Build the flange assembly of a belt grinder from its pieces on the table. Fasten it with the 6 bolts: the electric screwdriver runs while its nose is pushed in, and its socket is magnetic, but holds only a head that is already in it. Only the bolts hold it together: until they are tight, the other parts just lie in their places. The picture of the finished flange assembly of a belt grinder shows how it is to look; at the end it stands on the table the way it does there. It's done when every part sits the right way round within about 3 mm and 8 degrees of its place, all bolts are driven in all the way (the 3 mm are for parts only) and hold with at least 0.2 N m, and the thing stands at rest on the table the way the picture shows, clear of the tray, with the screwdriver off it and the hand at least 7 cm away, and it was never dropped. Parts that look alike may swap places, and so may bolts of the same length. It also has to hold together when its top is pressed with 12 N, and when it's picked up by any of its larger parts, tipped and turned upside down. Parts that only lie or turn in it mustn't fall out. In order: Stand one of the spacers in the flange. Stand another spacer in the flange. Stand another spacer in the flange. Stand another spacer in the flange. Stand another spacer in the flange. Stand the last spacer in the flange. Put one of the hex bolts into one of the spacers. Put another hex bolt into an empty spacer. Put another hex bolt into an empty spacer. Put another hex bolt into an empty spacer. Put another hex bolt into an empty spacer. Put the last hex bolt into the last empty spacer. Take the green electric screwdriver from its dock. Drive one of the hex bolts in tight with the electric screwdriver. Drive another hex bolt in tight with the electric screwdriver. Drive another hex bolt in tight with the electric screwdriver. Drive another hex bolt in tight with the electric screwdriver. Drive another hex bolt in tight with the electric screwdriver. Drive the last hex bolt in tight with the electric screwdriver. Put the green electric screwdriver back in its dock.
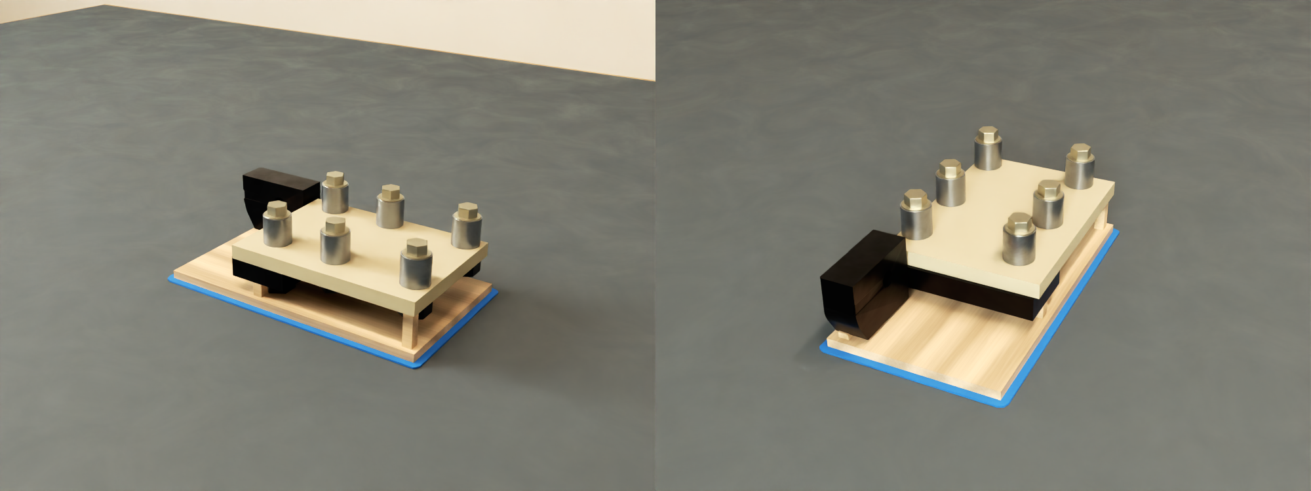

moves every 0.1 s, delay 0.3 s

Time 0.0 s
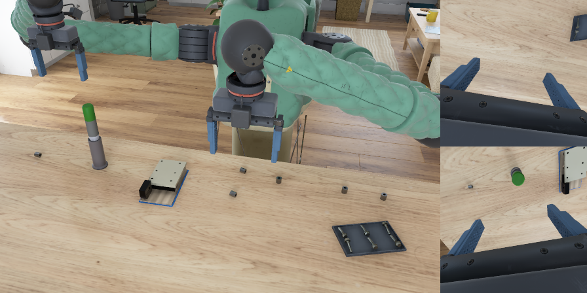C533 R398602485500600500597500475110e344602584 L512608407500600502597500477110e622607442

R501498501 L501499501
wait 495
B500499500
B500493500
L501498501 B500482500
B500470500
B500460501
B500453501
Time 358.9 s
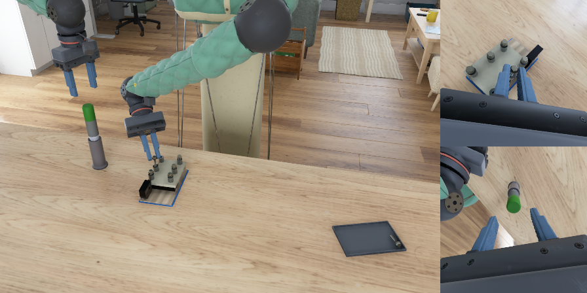C533 R407616496500600500443500418056e313528571 L453661478531563428408501462014e525557458

L501498501
hold
hold
L501499501
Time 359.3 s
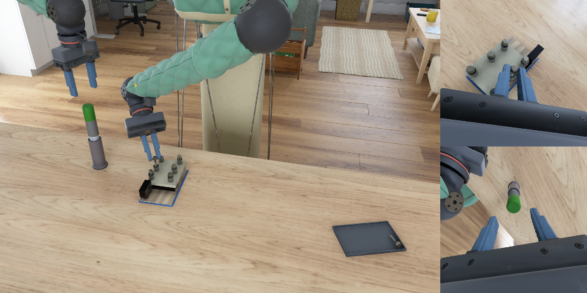C533 R407616496500600500443500418056e313528571 L453661479531563428408501462014e525558458

L502501500
L502503500
L501504500
L500504500
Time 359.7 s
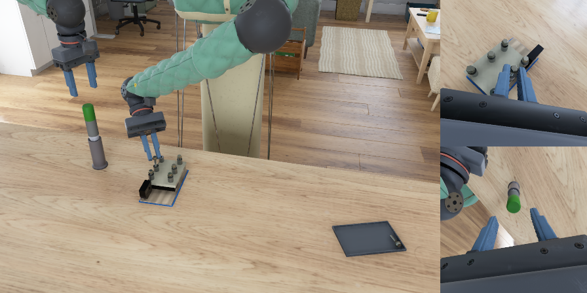C533 R407616496500600500443500418056e313528571 L453661479531563428408501462014e525558458

L501505500
L502505501
L502505501
L501503501
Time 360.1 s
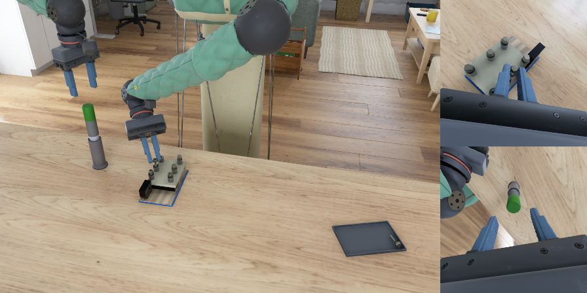C533 R407616496500600500443500418056e313528571 L453663478531563428408501462014e525559458

L501502501
hold
L501499501
hold
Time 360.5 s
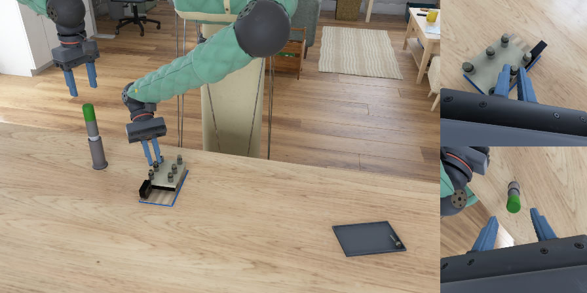C533 R407616496500600500443500418056e313528571 L453665478531563428408501462014e525560459

hold
hold
hold
hold
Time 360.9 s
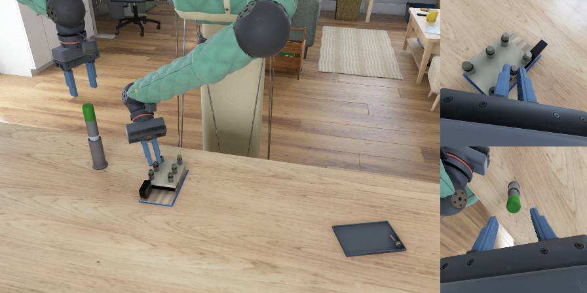C533 R407616496500600500443500418056e313528571 L453666478531563428408501462014e525560459

hold
hold
hold
hold
hold
L501499501500500499500
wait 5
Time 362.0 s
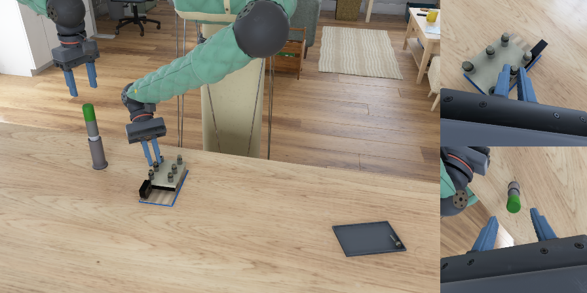C533 R407616496500600500443500418056e313528571 L453666479531562428408502462014e524561459

L501498501500500501515
L501498501500500501508
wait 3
L501496502
L500493503
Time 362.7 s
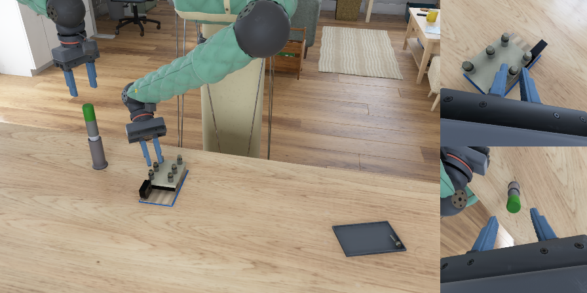C533 R407616496500600500443500418056e313528571 L453666479531563428408502462022e525560459

L504488502501501500500
L510484501503501501500
L523484494505501502500
L534488487508501503500
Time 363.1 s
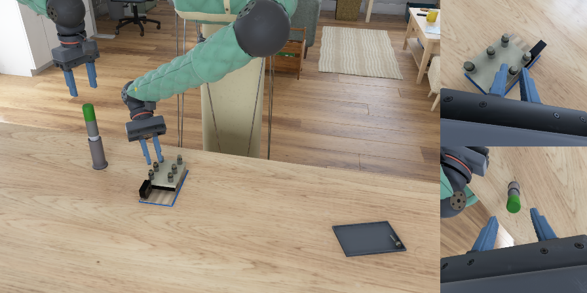C533 R407616496500600500443500418056e313528571 L453664479531563428408502462022e525560459

L545491480511501504500e559477483
L551493477512502505500
L553493476513502505500
L551494478513502505500e572475494
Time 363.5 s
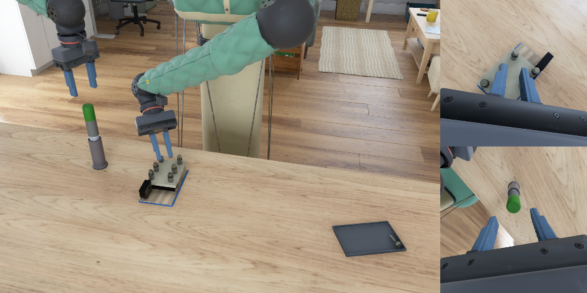C533 R407616495500600500443500418056e313528571 L463659476527570434407502464022e536554454

L553495479513502505500
L553497480513502504500
L555498479513502504500
L555499478513502504500e570477513
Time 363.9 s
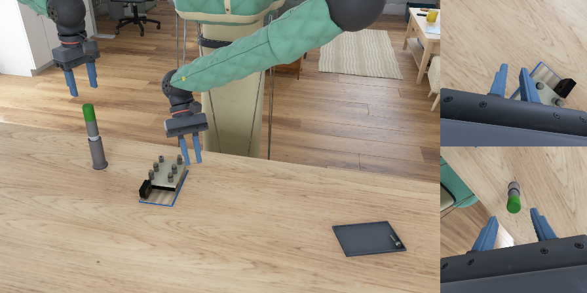C533 R407616495500600500443500418056e313528572 L484656466520583447406501467022e566543450

L553500479513502504500
L549501480513502504500e562489520
L550501480514502504500e571507530
L553499478514502504500e571511535
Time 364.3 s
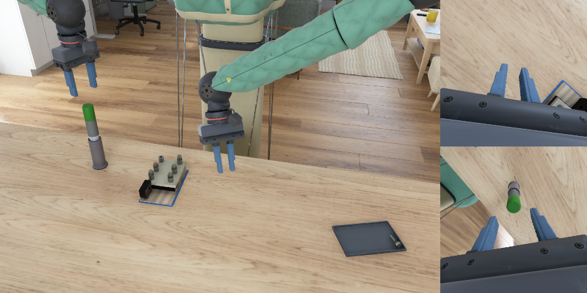C533 R407615496500600500443500418056e313528572 L507656458513592463405502470022e598534453

L553498477513502504500
L552500478513502504500
L550500477513502503500
L551502477513502503500
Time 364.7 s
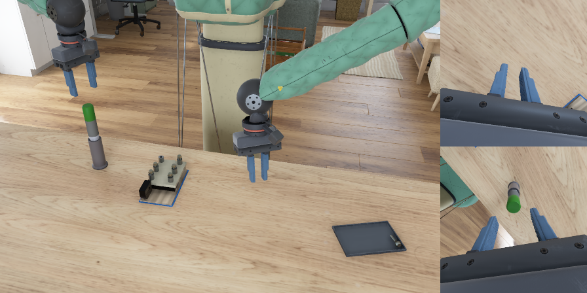C533 R407616496500600500443500418056e313528572 L528656449507598481404502473022e626532465

L549501477513502503500
L552501477513502503500e516498513
L552500476513502503500
L552500476513502503500
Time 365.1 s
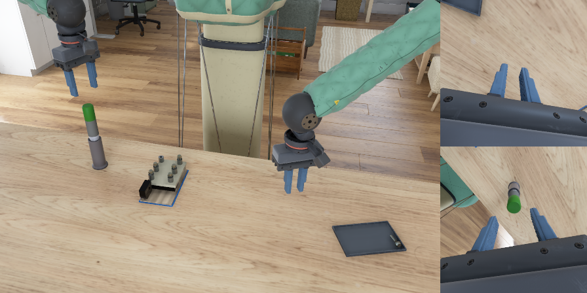C533 R407616495500600500443500418056e313528572 L549657439501600500403501476022e643529476

L551503477513502503500e502508502
L549506478513503502500
L547509479513503502500
L546511479513502502500e486517490
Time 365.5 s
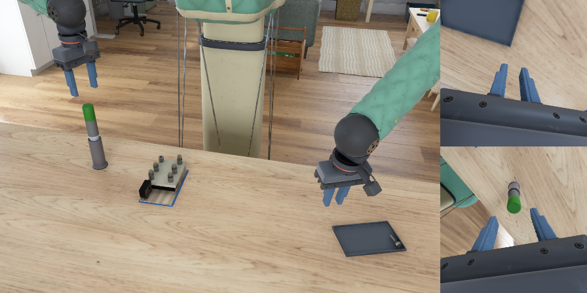C533 R407616495500600500443500418056e313527572 L571657429497598519402501479022e651528483

L547512481512502502500
L545511482511502501500
L538509486509502501500e479519487
L529507490507502501500
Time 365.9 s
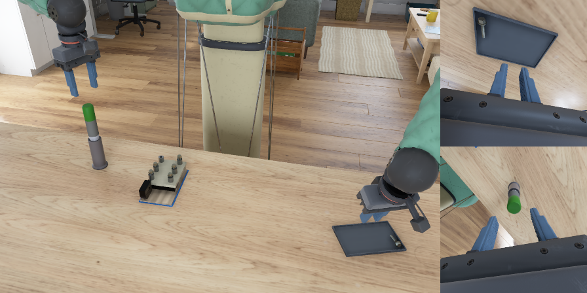C533 R407616495500600500443500418056e313528572 L591662419494593537402500482022e650533483

L517503496504501500500
L508502500
hold
L500498501500500500500
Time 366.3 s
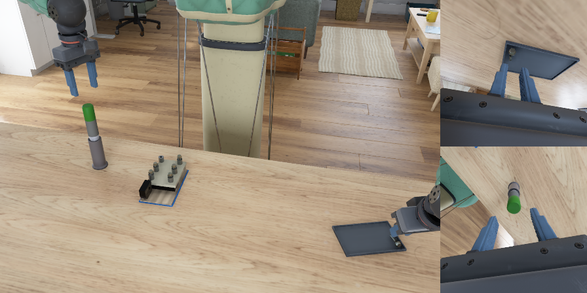C533 R407615495500600500443500418056e313528572 L606666413493587549401500485022e645539480

hold
L500498501
hold
hold
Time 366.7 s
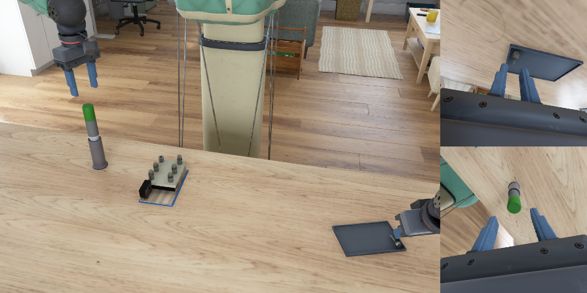C533 R407616495500600500443500418056e313528572 L607666413493587550401500485022e645540479

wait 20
L499501502500500499496
L499507504
L498513506
L498516506500501500500
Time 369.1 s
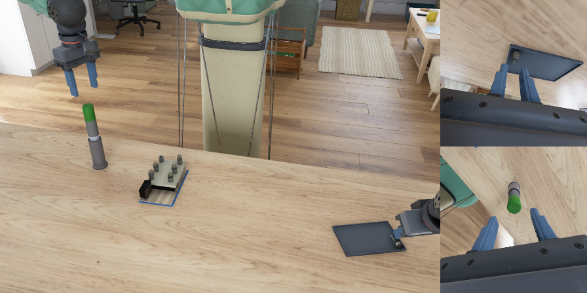C533 R407616495500600500443500418056e313528572 L607667413493587550401500485022e645540479

L497514505500503500500e485512491
L497509504500506500500
L496502501500509500500
L495499502500512500500
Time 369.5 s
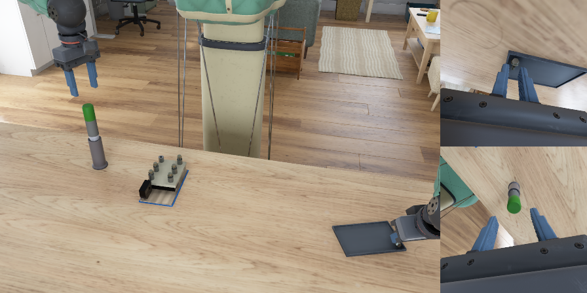C533 R407616495500600500443500418056e313528572 L606673415494586550401501486018e643543479

L495499502500513500500e488509494
L496499501500510500500
L498500501500506500500e491512497
hold
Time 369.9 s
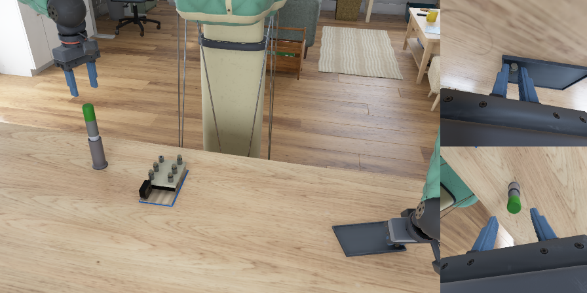C533 R407616495500600500443500418056e313528572 L605675415501586550400501500018e640544477

L500500501
hold
L499499501500500500493
hold
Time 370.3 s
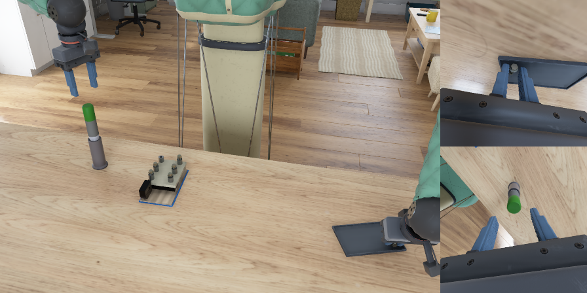C533 R407616495500600500443500418056e313528572 L604675415504586550400501507018e640546477

L499498501499500500493
L500498501499500500495
hold
L500498501500500499495
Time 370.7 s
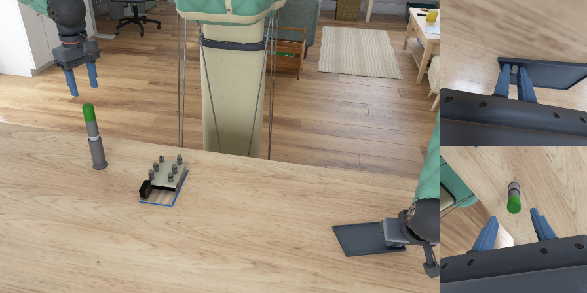C533 R407616495500600500443500418056e313528572 L604676415504586550400500507014e639547477

hold
hold
hold
hold
hold
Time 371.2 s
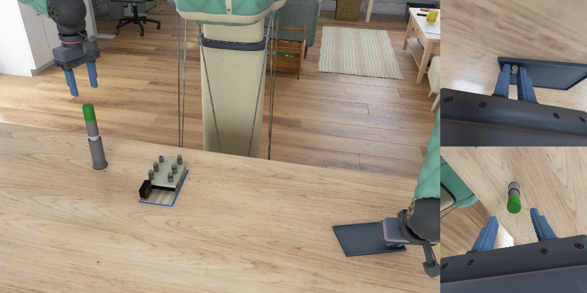C533 R407616495500600500443500418056e313528572 L604675415505587550400501507014e639547477

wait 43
L500496501
L500494501
L497489502499500501500
L492484505498500501500
L482479510495500501500
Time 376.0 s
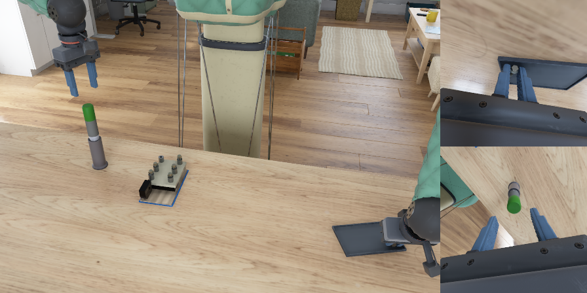C533 R407616495500600500443500418056e313528572 L604675415505587550400501507014e639546477

L471477516492500501500e509484504
L462476521490500501500
L458477523489500501500
L456479525488500501500e510488505
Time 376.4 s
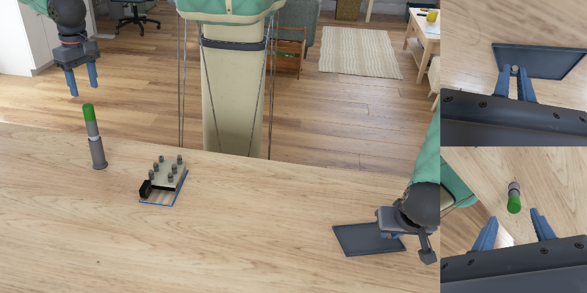C533 R407616495500600500443500418056e313528572 L599669418504589545400500508014e644543479

L456479525488500502500
L455481526487500502500
L455481524487500502500e499492499
L453486524487500502500
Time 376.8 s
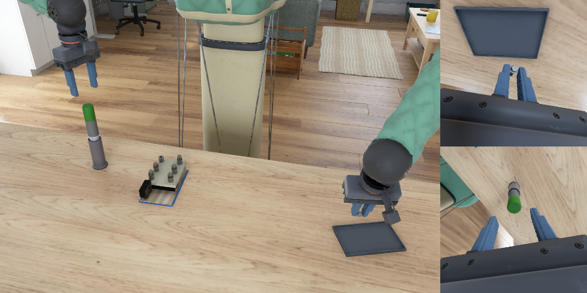C533 R407616496500600500443500418056e313528572 L581661427503596529400501508014e650535483

L451490524487500502500
L449494526487500502500e485505487
L447494526486500502500
L448495525487500502500
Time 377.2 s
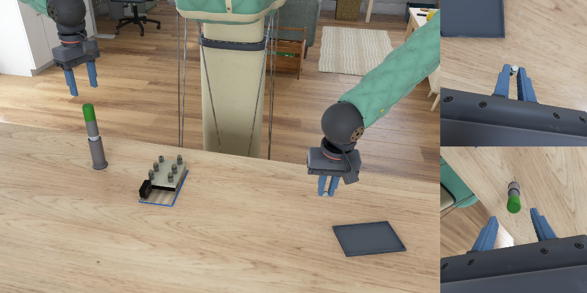C533 R407615495500600500443500418056e313528572 L563654437501599511400500508014e653531485

L450498526487499502500
L452498526486500502500e472514480
L453498525486500502500
L453498524486500502500
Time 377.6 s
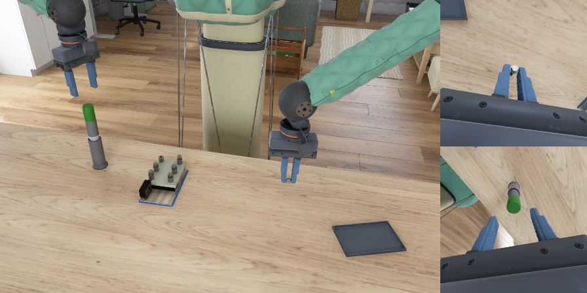C533 R407616495500600500443500418056e313528572 L541653447499600492400499508014e647533480

L452499526486500502500
L453498527486500502500
L452497527486500502500
L452497526486499502500e448527481
